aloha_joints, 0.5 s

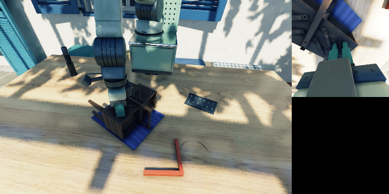R joints 15 47 14 103 -20 33 -98, 488 -74 131, 0 -1 -100, 94 33 0, 15. Camera 816 61 502, -74 -9 -66, -14 99 1
[0.270, 0.813, 0.249, 1.789, -0.341, 0.582, -1.716, 0.16]

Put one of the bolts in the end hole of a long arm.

[0.256, 0.754, 0.270, 1.835, -0.341, 0.597, -1.717, 0.20]
